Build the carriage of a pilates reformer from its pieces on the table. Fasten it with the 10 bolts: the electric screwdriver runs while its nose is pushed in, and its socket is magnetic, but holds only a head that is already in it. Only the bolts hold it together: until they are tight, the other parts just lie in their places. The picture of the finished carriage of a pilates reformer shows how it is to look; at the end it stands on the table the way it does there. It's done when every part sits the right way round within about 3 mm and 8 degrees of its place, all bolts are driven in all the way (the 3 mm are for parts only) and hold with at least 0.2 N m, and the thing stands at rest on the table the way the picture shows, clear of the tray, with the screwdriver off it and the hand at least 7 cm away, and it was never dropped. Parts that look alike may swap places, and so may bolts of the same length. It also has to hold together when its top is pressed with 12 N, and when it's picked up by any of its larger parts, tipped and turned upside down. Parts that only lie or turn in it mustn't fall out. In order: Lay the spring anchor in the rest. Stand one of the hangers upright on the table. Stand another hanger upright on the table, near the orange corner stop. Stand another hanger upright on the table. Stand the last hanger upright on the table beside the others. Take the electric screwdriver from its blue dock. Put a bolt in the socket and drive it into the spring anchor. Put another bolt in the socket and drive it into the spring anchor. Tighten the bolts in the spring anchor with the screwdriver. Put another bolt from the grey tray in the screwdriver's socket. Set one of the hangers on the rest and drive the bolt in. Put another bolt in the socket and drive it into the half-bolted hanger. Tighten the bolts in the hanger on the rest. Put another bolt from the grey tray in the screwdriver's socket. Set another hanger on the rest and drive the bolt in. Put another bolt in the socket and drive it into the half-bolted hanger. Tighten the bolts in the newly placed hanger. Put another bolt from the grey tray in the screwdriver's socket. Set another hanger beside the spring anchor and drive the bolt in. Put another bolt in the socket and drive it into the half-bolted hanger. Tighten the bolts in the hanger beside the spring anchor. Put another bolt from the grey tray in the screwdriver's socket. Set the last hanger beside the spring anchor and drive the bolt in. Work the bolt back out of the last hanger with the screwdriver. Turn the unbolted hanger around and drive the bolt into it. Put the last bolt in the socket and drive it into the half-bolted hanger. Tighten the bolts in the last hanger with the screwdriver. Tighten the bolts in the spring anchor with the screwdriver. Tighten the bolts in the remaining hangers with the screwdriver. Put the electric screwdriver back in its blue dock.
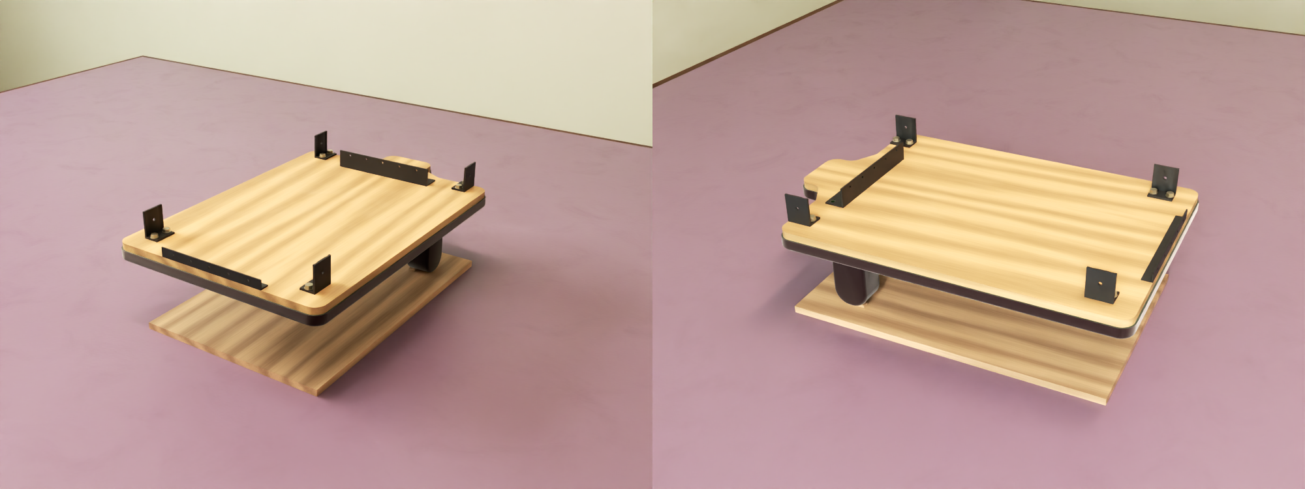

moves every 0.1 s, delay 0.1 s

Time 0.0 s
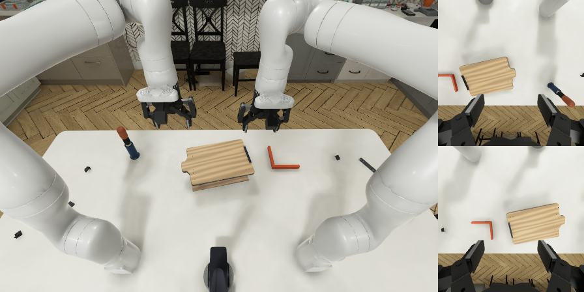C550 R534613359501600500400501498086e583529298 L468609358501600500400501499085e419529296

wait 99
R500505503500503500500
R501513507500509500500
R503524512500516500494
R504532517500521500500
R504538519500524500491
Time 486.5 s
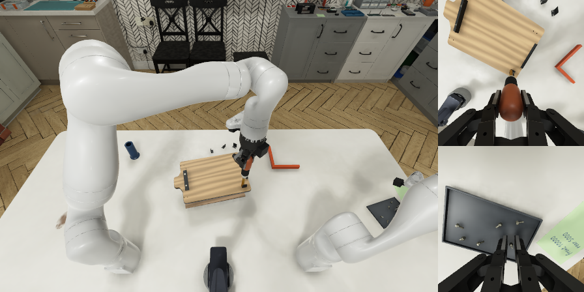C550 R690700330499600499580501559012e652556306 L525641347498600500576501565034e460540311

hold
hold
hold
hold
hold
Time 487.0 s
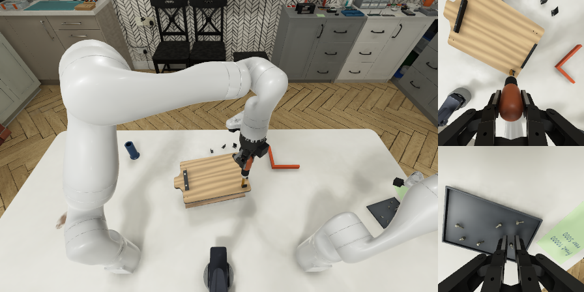C550 R690700330499600499580501559012e652556306 L525641347498600500576501565034e460540311

hold
hold
hold
hold
hold
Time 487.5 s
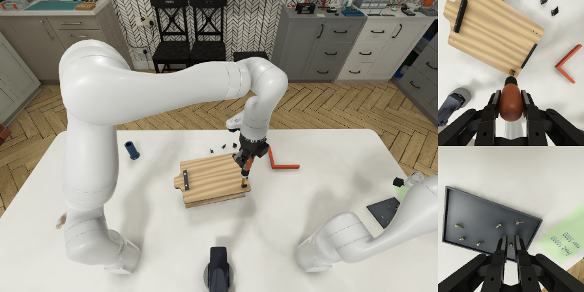C550 R690700330499600499580501559012e652556306 L525641347498600500576501565034e460540311

hold
hold
hold
hold
hold
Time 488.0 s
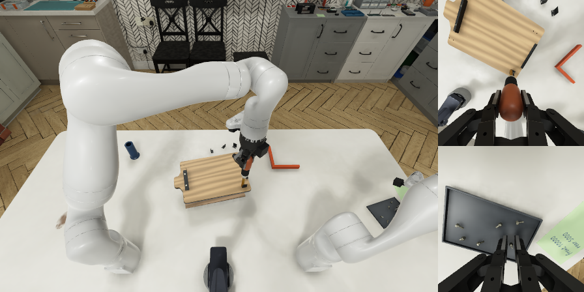C550 R690700330499600499580501559012e652556306 L525641347498600500576501565034e460540311

hold
hold
hold
hold
hold
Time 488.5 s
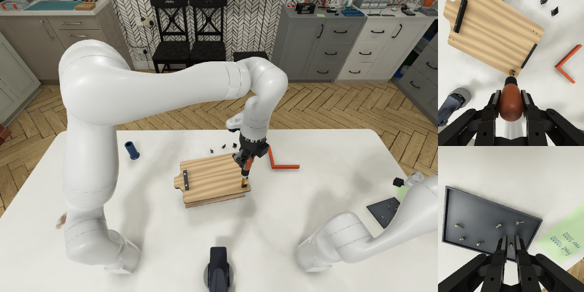C550 R690700330499600499580501559012e652556306 L525641347498600500576501565034e460540311

hold
hold
hold
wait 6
L500500500
L500504501
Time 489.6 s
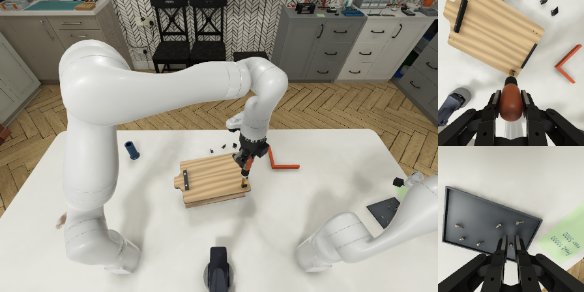C550 R690700330499600499580501559012e652556306 L525641347498600500576501565034e460540311

L499508501
L499509501
L499507500
L500506500
hold
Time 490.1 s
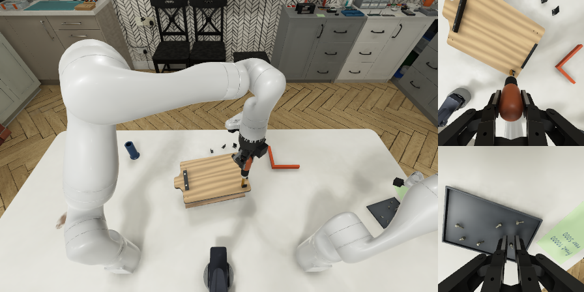C550 R690700330499600499580501559012e652556306 L525642347499600500576501565034e460540312

L500501500
L499496500
L500496500
L500497500
hold
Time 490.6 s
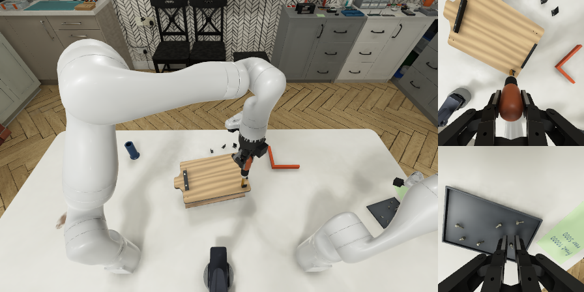C550 R690700330499600499580501559012e652556306 L525642347499600500576501565034e459540312

hold
hold
hold
hold
hold
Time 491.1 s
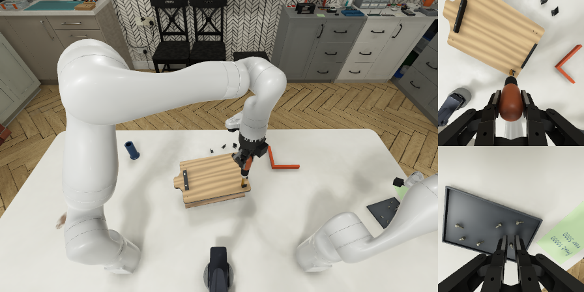C550 R690700330499600499580501559012e652556306 L525641347499600500576501565034e459540312

hold
hold
hold
hold
hold
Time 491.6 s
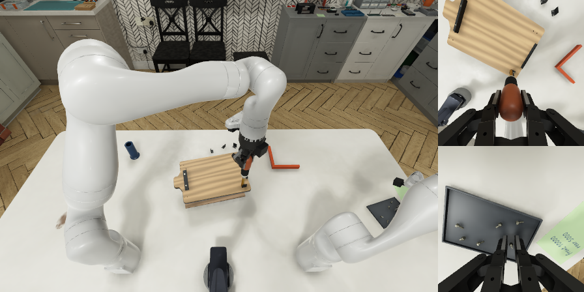C550 R690700330499600499580501559012e652556306 L525641347499600500576501565034e459540312

hold
hold
hold
hold
hold
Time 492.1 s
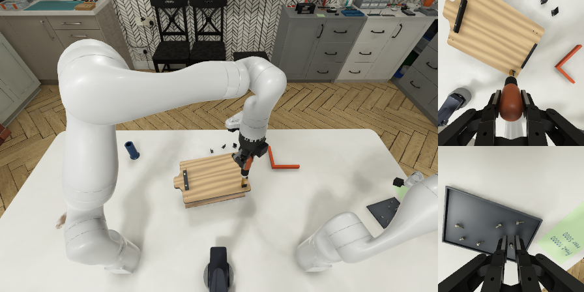C550 R690700330499600499580501559012e652556306 L525641347499600500576501565034e459540312

hold
hold
hold
hold
hold
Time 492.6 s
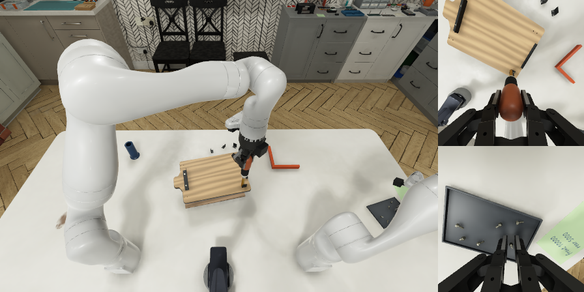C550 R690700330499600499580501559012e652556306 L525641347499600500576501565034e459540312

hold
hold
hold
hold
hold
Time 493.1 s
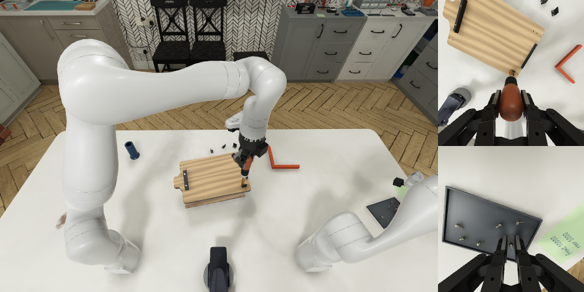C550 R690700330499600499580501559012e652556306 L525641347499600500576501565034e459540312

hold
L500500500
L500505500
L500509500
hold
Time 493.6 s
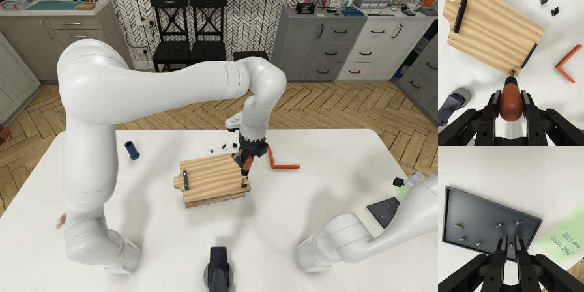C550 R690700330499600499580501559012e652556306 L525642347499600500576501565034e459540312

L499505500
L499501500
L500498499
L501498499
L501498500
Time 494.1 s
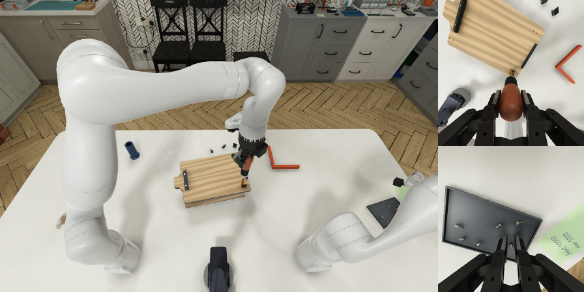C550 R690700330499600499580501559012e652556306 L525642347499600500576501565034e459540312

hold
hold
hold
hold
hold
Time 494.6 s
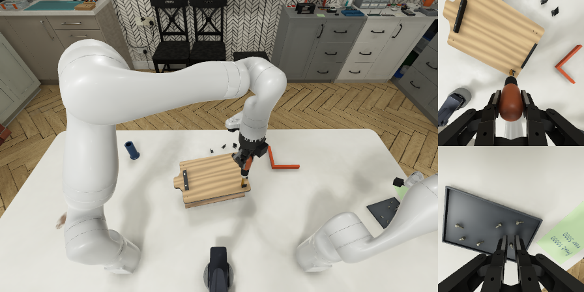C550 R690700330499600499580501559012e652556306 L525642347499600500576501565034e460540312

hold
hold
hold
hold
hold
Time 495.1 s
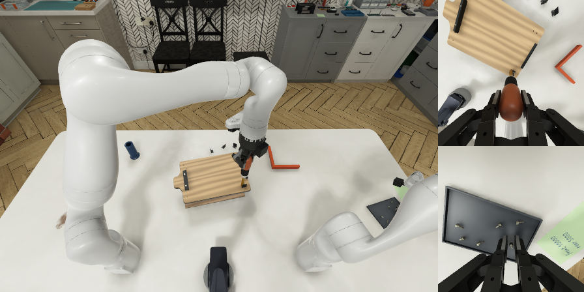C550 R690700330499600499580501559012e652556306 L525642347498600500576501565034e460540312

hold
hold
hold
hold
hold
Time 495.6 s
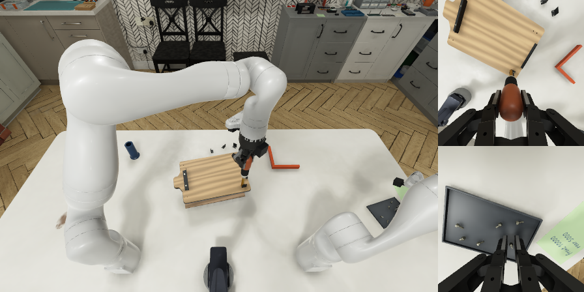C550 R690700330499600499580501559012e652556306 L525642347498600500576501565034e460540312

hold
hold
hold
hold
hold
